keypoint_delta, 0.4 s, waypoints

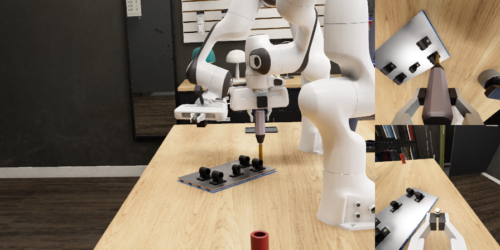R 7 426 2001, -35 20 -92, -93 0 36, 3. L 230 404 1878, 1 100 1, 99 -1 12, 33. Camera 600, -1 22 98, 100 5 0

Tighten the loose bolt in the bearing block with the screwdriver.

R500500500496500501504500498 L500503500490500498510500501
